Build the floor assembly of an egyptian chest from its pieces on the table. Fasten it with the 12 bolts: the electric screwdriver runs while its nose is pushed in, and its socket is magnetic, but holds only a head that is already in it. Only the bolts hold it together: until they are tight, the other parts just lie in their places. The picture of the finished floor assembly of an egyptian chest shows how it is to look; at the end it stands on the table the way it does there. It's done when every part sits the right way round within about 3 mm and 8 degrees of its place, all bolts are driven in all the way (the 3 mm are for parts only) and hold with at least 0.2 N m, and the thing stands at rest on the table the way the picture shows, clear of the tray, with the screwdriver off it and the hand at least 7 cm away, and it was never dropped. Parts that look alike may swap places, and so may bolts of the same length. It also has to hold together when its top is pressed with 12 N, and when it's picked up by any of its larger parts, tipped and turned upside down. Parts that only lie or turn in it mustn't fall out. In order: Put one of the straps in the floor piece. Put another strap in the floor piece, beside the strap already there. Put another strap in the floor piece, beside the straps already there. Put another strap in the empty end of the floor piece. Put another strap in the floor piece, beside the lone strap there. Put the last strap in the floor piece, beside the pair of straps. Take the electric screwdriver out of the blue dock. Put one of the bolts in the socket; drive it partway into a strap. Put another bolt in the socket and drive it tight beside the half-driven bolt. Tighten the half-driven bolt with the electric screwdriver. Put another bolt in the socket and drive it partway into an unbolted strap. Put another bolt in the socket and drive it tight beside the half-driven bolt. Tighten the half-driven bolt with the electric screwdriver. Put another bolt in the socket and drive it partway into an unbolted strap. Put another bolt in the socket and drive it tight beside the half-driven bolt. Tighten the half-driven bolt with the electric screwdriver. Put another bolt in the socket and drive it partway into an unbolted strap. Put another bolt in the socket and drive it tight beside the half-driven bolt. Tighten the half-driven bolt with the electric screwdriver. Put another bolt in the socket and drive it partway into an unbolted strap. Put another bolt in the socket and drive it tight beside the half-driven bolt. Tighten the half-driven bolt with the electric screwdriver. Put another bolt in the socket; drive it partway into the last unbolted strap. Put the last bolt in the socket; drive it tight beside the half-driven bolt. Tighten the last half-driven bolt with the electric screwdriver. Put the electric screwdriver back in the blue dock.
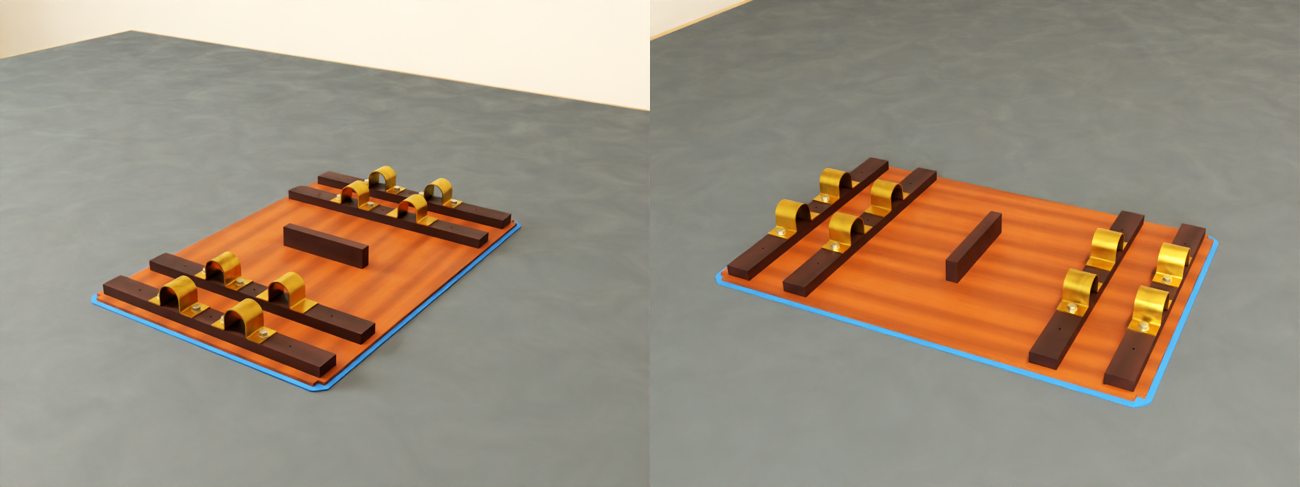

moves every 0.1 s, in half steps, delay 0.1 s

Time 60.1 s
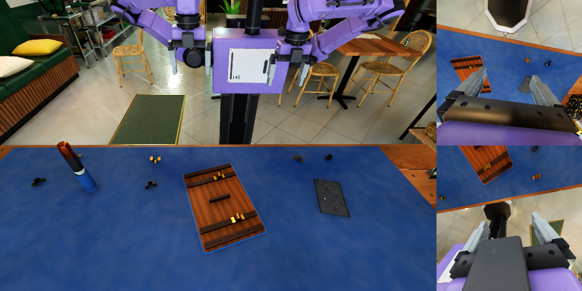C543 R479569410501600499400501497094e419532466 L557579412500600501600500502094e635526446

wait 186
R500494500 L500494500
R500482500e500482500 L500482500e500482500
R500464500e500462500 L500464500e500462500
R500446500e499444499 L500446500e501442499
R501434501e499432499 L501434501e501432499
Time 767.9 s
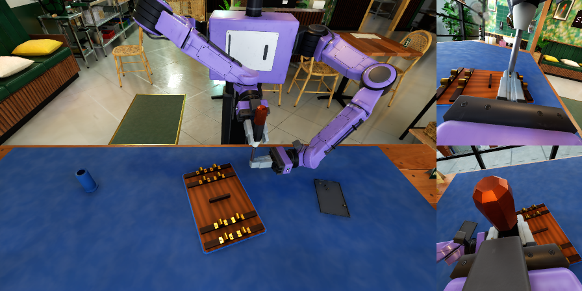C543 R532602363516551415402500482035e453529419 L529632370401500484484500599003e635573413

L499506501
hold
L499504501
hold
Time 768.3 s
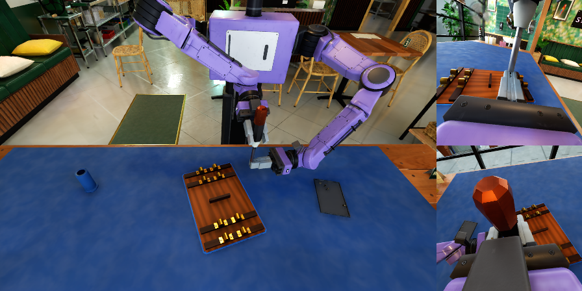C543 R532603363516551415402500482035e453530419 L529633370401499484484500599001e634574412

hold
hold
L501498501
hold
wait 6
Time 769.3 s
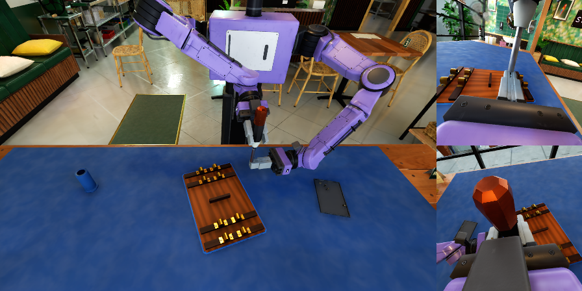C543 R532603363516551415402500482035e453530419 L529634370401499484484500599001e634574412

hold
L500498500500500500514
L499498501500500500509
hold
L501500501500500500497
hold
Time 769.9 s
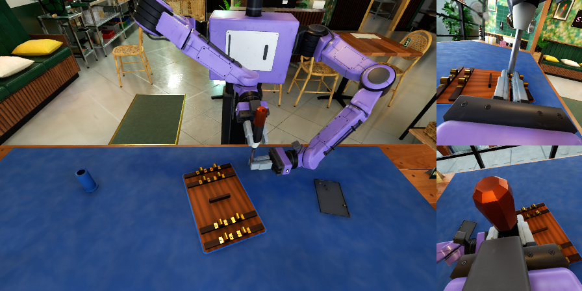C543 R532603363515551415402499482035e454530419 L529634370401499484484500599010e634574412

L501500501500500500495
L500500500500500500514
hold
L500502500500500500486
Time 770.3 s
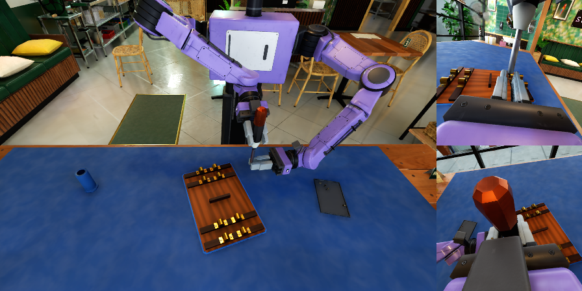C543 R532603363515551415402500482035e454530419 L529633370401499484484500599024e634574412

L503504503
L507506501
R501496501 L516510504
R500492500 L527512504
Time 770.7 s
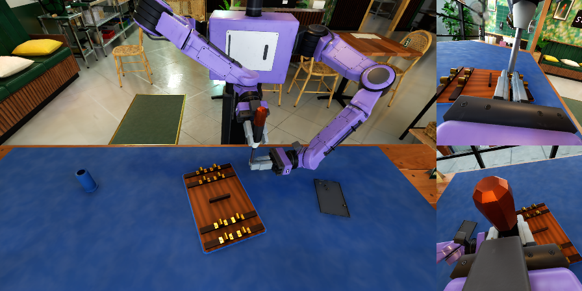C543 R532603363516551415402500482035e454530419 L530634370401499484484500599010e635574413

R496492501 L544512507
R486492500500498500500 L556510509
R462502501500496500500 L545510506500500494500
R436512498500492500500 L520510497503500486500
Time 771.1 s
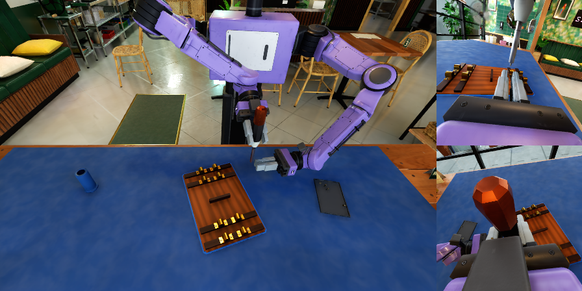C543 R531602363516551415402500481035e451529420 L538636371401500484484500599010e639573415

R409526499500490500500 L475516486504500473500
R391534498500488500500e392528547 L437520473506500463500
R381538499500488500500 L408526467507500456500
R380540498500488500500 L398528465507500453497
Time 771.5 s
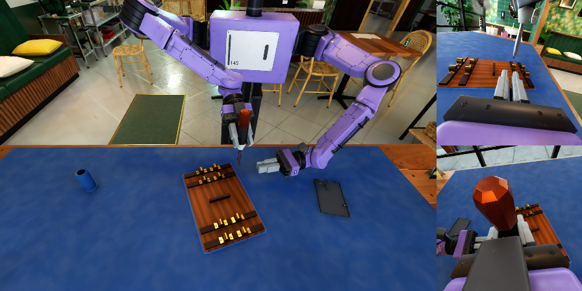C543 R516607362521551416403499475035e434533427 L533639368402515484484500599010e633568411

R381542499500488500500 L403530469506500455504
R384544499500488500500e402550583 L413530474505498459500
R400546501500490500500 L429534480503498469500
R421546499500492500500 L442536484502498479500
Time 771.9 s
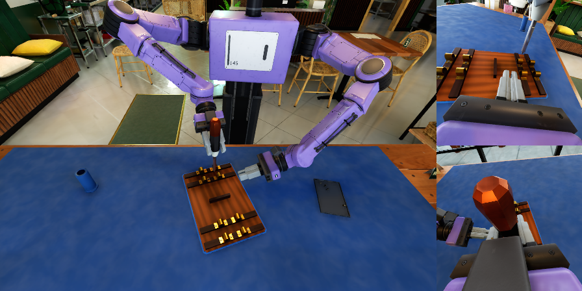C543 R496614361527551418405500468035e417541440 L517645363409540485484500599004e617563403

R452546500 L459542490
R479542498 L473542493
R494534500 L483534497501500499500
R501524501 L489524500
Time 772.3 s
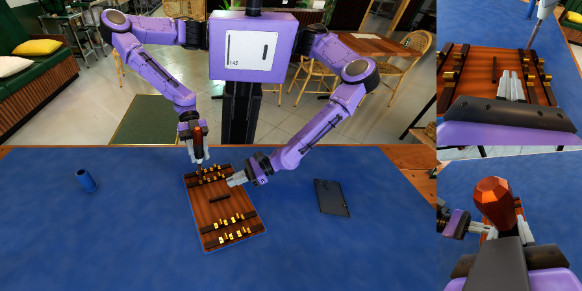C543 R487622361529551419406500466035e413546443 L510652361412546485484500599004e609567401

R501512501 L492514500
hold
L500502500
R501498501500498500500
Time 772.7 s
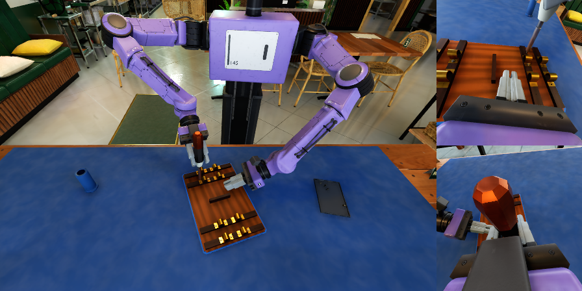C543 R487625361529551419406500466035e414547442 L509655361412546486484500599004e607568401

hold
hold
hold
hold
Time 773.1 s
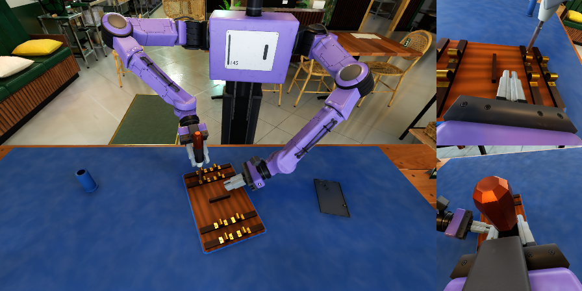C543 R488625361530551419406500465035e414547442 L509655361412546486484500599004e607568401

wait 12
R499502501
R499506501501500499500
R499510501
R500510503
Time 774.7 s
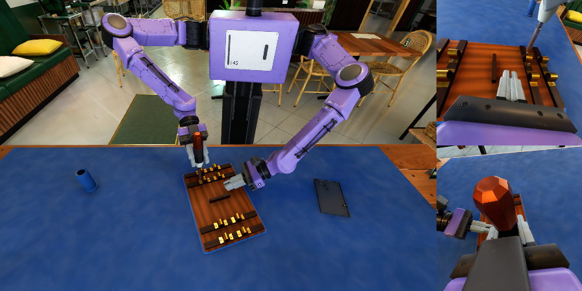C543 R487626361530551419406500465035e413548442 L509654361412546486484500599004e607568401

R501508501
R501506501
R501506501
R501506501
